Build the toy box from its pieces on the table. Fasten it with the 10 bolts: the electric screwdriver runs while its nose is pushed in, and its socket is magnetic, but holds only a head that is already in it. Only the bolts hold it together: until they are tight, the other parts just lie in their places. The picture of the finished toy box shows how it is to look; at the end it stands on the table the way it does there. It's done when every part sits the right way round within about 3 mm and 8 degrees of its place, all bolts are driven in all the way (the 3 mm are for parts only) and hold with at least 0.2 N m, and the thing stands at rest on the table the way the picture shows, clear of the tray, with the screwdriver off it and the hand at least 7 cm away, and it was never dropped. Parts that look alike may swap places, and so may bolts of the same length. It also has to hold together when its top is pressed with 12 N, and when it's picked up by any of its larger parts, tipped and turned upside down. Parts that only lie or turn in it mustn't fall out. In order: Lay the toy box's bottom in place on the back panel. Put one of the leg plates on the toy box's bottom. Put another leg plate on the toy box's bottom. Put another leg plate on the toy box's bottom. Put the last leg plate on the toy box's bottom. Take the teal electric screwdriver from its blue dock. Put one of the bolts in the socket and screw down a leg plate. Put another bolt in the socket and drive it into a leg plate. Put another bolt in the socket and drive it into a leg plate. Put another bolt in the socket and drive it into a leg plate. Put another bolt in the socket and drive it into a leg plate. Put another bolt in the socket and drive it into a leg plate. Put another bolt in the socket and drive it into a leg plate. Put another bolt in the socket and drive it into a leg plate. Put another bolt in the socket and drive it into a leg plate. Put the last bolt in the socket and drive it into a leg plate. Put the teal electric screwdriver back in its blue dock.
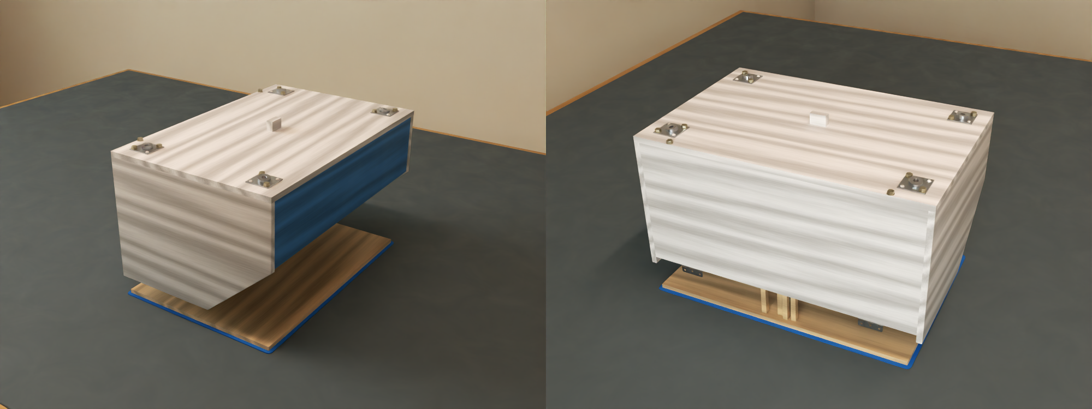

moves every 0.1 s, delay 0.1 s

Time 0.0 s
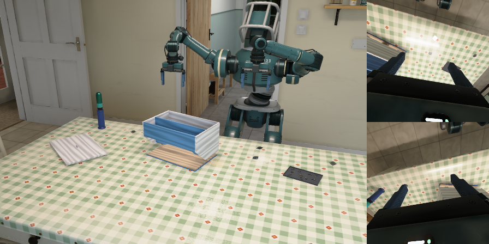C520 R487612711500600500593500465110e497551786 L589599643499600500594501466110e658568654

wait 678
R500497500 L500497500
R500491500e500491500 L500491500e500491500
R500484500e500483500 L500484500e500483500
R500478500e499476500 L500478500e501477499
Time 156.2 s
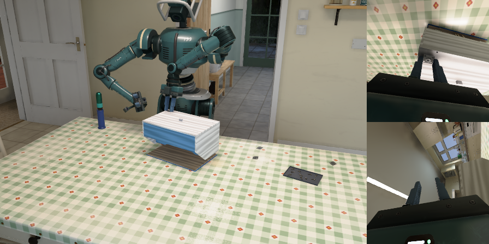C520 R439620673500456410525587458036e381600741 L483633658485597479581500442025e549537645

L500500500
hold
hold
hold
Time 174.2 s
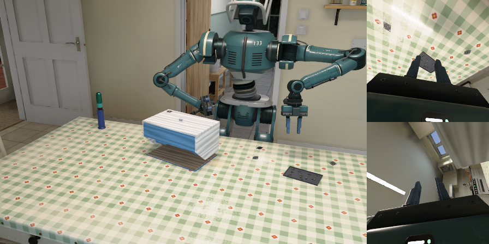C520 R534621655500456410525587458036e470606715 L635646608501597478600498495036e701562634

L548519488499487499500
L548520489499487498500
L547520490499487498500
L546520490499488499500
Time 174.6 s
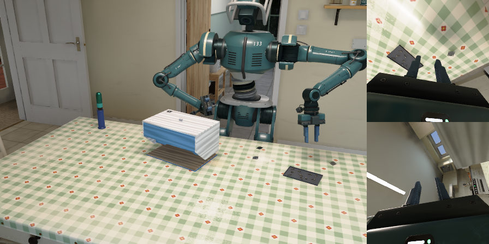C520 R534621655500456410525587458036e470605715 L655655603507597478599496515036e709565645

L543520491498489499500e507499514
L538521492498490499500
L531523493499491499500
L526524494500493500500
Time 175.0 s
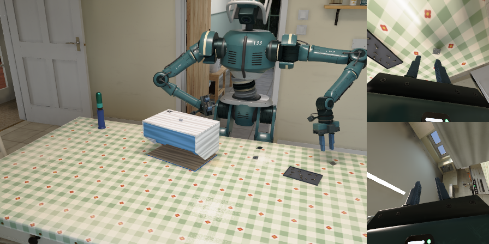C520 R534621655500456410525587458036e471605715 L672664600512597477595495529036e711565649

L518524496499495500500
L511524498
L505520498500499500500e494508491
L502514499
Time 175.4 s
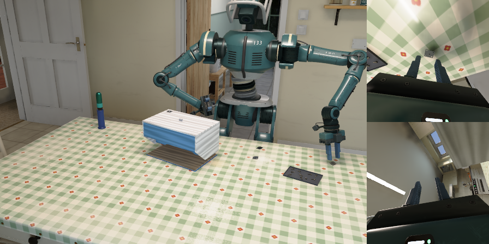C520 R534621655500456410525587458036e471605715 L677674598513597477594495534036e709567645

L501508499
hold
hold
hold
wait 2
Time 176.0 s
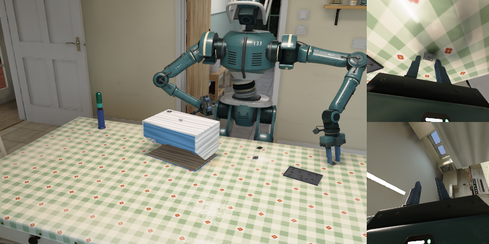C520 R534621655500456410525587458036e470605715 L678676598513597477594495534036e708568644

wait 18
L500502500
L501504500
L501505500
L501505500
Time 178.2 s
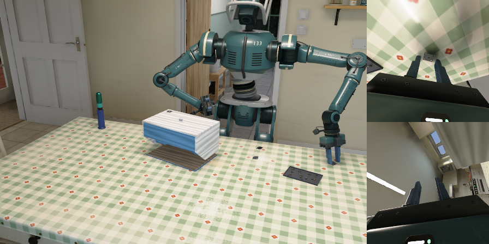C520 R534621655500456410525587458036e470605715 L678678598513597477594496534036e708568643

L500504500
L500503500
hold
L500501500500500499495
hold
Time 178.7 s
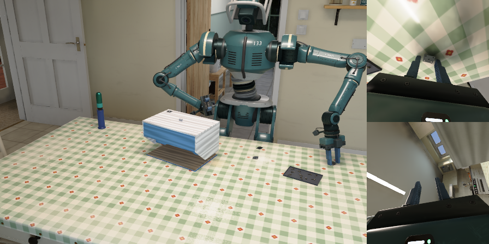C520 R534621655500456410525587458036e470605715 L678679598513597477594496534036e707569643

L500501500500500500500
L501501500500500500495
hold
L501501500500500500495
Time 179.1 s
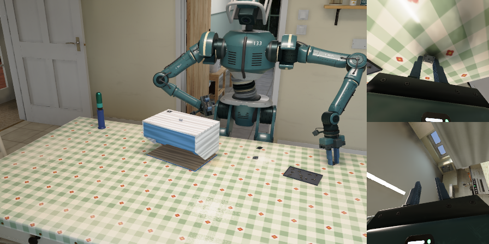C520 R534621655500456410525587458036e470605715 L677679598513596477594495534026e707569643

hold
hold
hold
L501501500500500499495
hold
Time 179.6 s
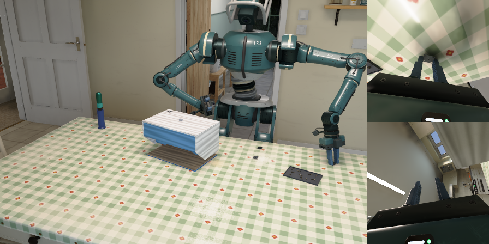C520 R534621655500456410525587458036e470605715 L678679598513596477594495534025e707569643

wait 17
R501500500 L501500500
R504501498500499501500 L501497500
R508502496499497503500 L500491500
R514504494498495506500 L498483500500500501500
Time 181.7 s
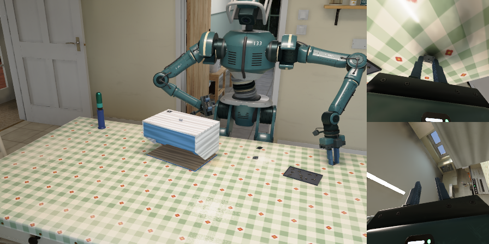C520 R535621654501456410525587458036e471606714 L678678598514596477594495534025e708568644

R522506491498493509500 L494477502501499503500
R530509488497491512500e510505482 L485473504503499505500
R535510485496490513500 L474473507505499508500
R538511484495488514500 L463476510506499511500
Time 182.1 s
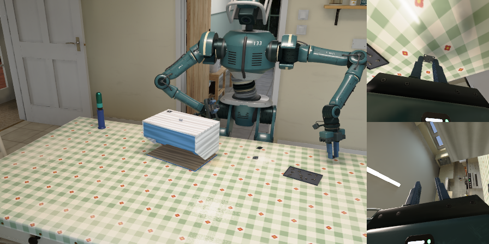C520 R545624650518454413517588456036e475608707 L673667599508598480594499535025e711565649

R539513484495488515500 L456479514508499514500
R540513485494488515500e514504472 L451478517509499516500
R539513486493488515500 L449478518510498517500
R537513486494488514500 L450478517510498517500
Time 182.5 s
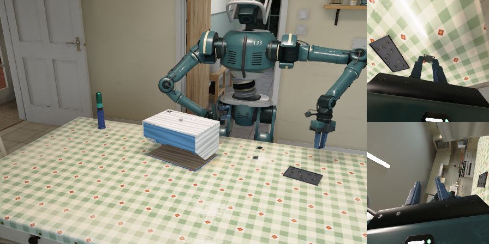C520 R562629643542453423506586450036e481610696 L654658605488599491592514538025e711564649

R534512486494489512500 L450479517510499517500
R532508487494491510500 L450478516510499516500
R530505487495492509500 L449478515511499516500
R526503487496494508500 L450478515511499516500
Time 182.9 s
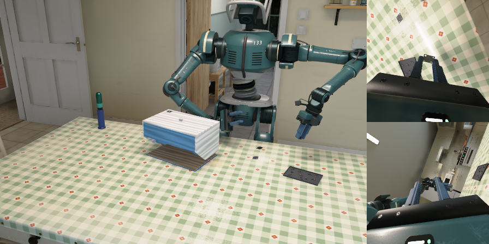C520 R576634637561454435499582442036e488611686 L632648613465594505585530543025e709564645

R524501487497495506500e514497481 L450479517511499516500
R520499489498496504500 L451479517511499516500
R516499491499497503500 L453480517511499515500
R509498493 L456482517510499513500
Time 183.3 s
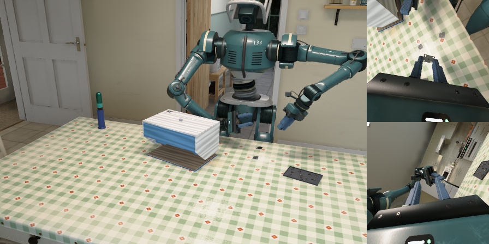C520 R586634632569457442497579439036e493610680 L611638619444581519576541550025e704565637

R505498496 L459485517508499511500
R502499499 L465490515506499509500e486503484
L471494513505500507500
L480497509503500504500
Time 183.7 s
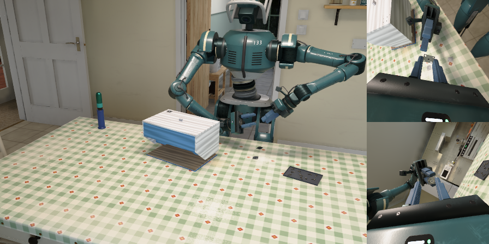C520 R588633631569457442497579439036e493610679 L595633626433569527569546556025e698567630

L488499507502500502500
R500500500
hold
hold
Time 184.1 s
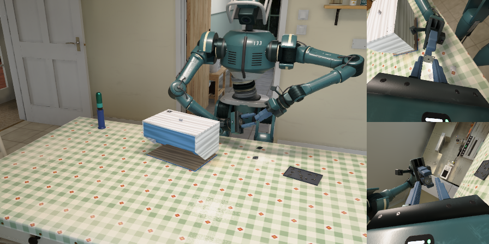C520 R588633631569457442497579439036e493610679 L590632629431567529568546557025e696568629

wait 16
R501499499
R503498499
R505496497
R505496496
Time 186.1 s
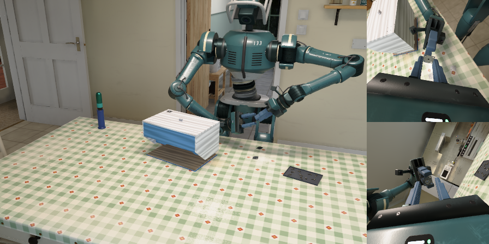C520 R589633630569457442497579439036e494610679 L590632628431567528568546557025e696568629

R504496496
R503498497
R502499498
hold
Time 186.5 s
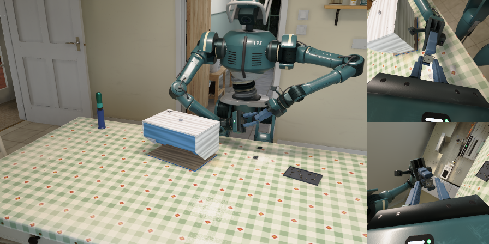C520 R591631629569457442497579438036e494610678 L590632628431567528568546557025e696568629

R500500500500500499497
R500500500500500499496
R500500500500500500497
hold
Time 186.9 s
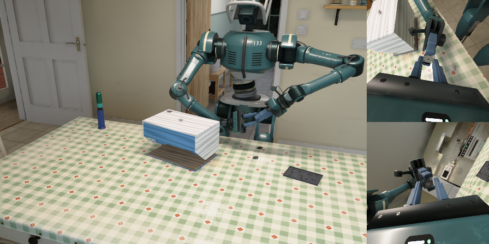C520 R591631629569457442498579438030e495610678 L590632628431567528568546557025e696568629

R500500500500500500497
hold
R500500501500500500497
hold
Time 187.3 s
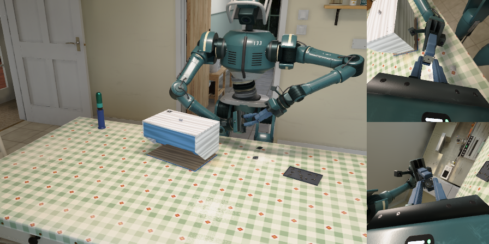C520 R591631629569457442498579438026e495610678 L590632628431567528568546557025e696568629

hold
R500500500
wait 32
L500500500500500500515
L500500500500500500511
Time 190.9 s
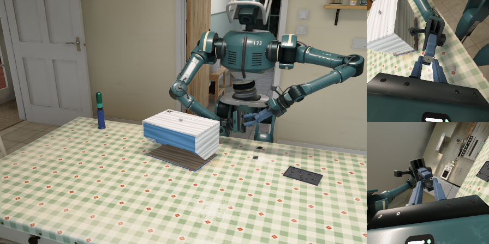C520 R591631629569457442498579439026e495610678 L590632629431567529568546557026e696568629

hold
hold
hold
Re500503506
Re498510516
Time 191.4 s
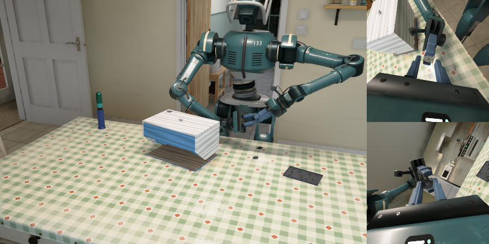C520 R591631629569457442498579438026e495611679 L590632629431567529568546557036e696568629

Re498515523
Re498517525 L500500500
Re500516524
Re502516524
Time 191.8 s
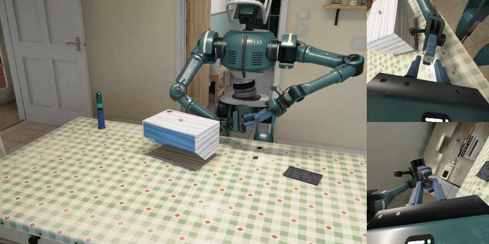C520 R591631629569457442497579438026e494618689 L590632628431567529568546557036e696568629

Re503514522
R499501501 L501499499
R497502502 L502499498
R491501504502500501500 L505497496
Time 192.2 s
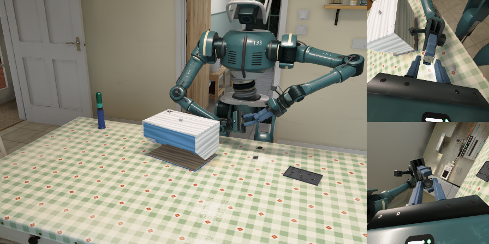C520 R590632629569457442497579438026e494621695 L590632628431567529568546557036e696567629

R485498505504500503500 L508496495
R479491504507500506500 L509499496500499497500
R473484501511499508500 L510505498501498494500
R467477499514499510500 L510513503502498491500
